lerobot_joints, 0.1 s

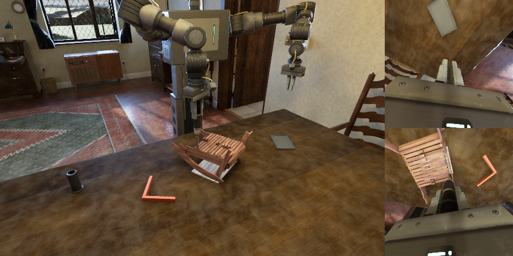R joints 106 25 -122 95 -63 12 -50, 556 -220 295, 1 1 -100, 50 -87 0, 30. L joints 110 58 -125 119 -69 1 -99, 430 402 282, 0 0 -100, -92 -40 0, 9. Torso joints 864. Base. Camera 1287 -552 657, -81 34 -47, 40 92 -2
{"right_j1.pos": 106.3, "right_j2.pos": 24.6, "right_j3.pos": -122.2, "right_j4.pos": 95.5, "right_j5.pos": -62.7, "right_j6.pos": 11.9, "right_j7.pos": -50.3, "right_grip.pos": 27, "left_j1.pos": 110.0, "left_j2.pos": 58.0, "left_j3.pos": -124.8, "left_j4.pos": 118.6, "left_j5.pos": -69.4, "left_j6.pos": 1.0, "left_j7.pos": -98.7, "left_grip.pos": 9, "t1.pos": 864.3, "forward.pos": 0.0, "left.pos": 0.0, "turn_left.pos": 0.0}

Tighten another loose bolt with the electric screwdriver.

{"right_j1.pos": 105.7, "right_j2.pos": 32.7, "right_j3.pos": -121.3, "right_j4.pos": 97.6, "right_j5.pos": -58.3, "right_j6.pos": 12.3, "right_j7.pos": -55.0, "right_grip.pos": 0, "left_j1.pos": 110.1, "left_j2.pos": 57.8, "left_j3.pos": -124.7, "left_j4.pos": 118.9, "left_j5.pos": -69.6, "left_j6.pos": 0.9, "left_j7.pos": -98.2, "left_grip.pos": 8, "t1.pos": 864.2, "forward.pos": 0.0, "left.pos": 0.1, "turn_left.pos": 0.0}
